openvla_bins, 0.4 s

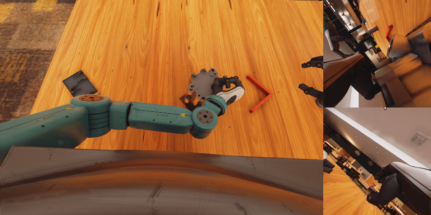R 410 -88 435, -24 -41 88, -21 -86 -46, 48, tips 15 16 124, 21 78 125, 4 79 125. L 215 -105 527, 3 -79 61, -100 2 7, 0, tips 19 -38 106, 19 -52 107, 7 -45 64. Base. Head 3 66. Camera 594, 0 -40 -92

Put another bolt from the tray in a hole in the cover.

128 128 128 128 128 128 128 128 128 128 128 128 128 128 128 128 128 128 129 128 128 128 0 127 140 134 125 117 134 128 128 129 128 128 128 128 128
